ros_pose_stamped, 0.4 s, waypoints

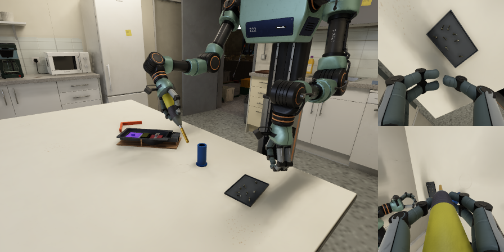R 585 -69 986, 2 65 -76, -1 -76 -65, 28, tips 0 -22 145, 12 23 146, -12 23 146. L 457 288 872, 0 -1 -100, -56 -83 1, 5, tips 0 12 130, 12 -11 130, -12 -10 131. Base. Camera 1024 564 1221, -59 -73 -35, -78 63 0
right_pose: {position: {x: 0.5848, y: -0.0692, z: 0.9862}, orientation: {x: -0.939, y: 0.008, z: -0.006, w: 0.344}}
right_gripper: {position: 0.0281}
right_thumb: {thumb_x: 0.0000, thumb_y: -0.0225, thumb_z: 0.1452}
right_index: {index_x: 0.0115, index_y: 0.0228, index_z: 0.1463}
right_middle: {middle_x: -0.0115, middle_y: 0.0228, middle_z: 0.1462}
left_pose: {position: {x: 0.4571, y: 0.2879, z: 0.8719}, orientation: {x: 0.955, y: -0.295, z: 0.000, w: 0.007}}
left_gripper: {position: 0.0050}
left_thumb: {thumb_x: 0.0000, thumb_y: 0.0116, thumb_z: 0.1296}
left_index: {index_x: 0.0115, index_y: -0.0109, index_z: 0.1302}
left_middle: {middle_x: -0.0115, middle_y: -0.0100, middle_z: 0.1306}
base: {forward: 0.0000, left: 0.0000, turn_left: 0.000}

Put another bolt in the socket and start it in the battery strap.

right_pose: {position: {x: 0.5838, y: -0.0688, z: 0.9879}, orientation: {x: -0.939, y: 0.008, z: -0.006, w: 0.343}}
right_gripper: {position: 0.0134}
right_thumb: {thumb_x: 0.0000, thumb_y: 0.0010, thumb_z: 0.1356}
right_index: {index_x: 0.0115, index_y: 0.0032, index_z: 0.1392}
right_middle: {middle_x: -0.0115, middle_y: 0.0028, middle_z: 0.1392}
left_pose: {position: {x: 0.4560, y: 0.2884, z: 0.8721}, orientation: {x: 0.955, y: -0.295, z: 0.001, w: 0.008}}
left_thumb: {thumb_x: 0.0000, thumb_y: 0.0118, thumb_z: 0.1298}
left_index: {index_x: 0.0115, index_y: -0.0116, index_z: 0.1309}
left_middle: {middle_x: -0.0115, middle_y: -0.0110, middle_z: 0.1305}
base: {forward: 0.0263, left: -0.0527, turn_left: -0.001}
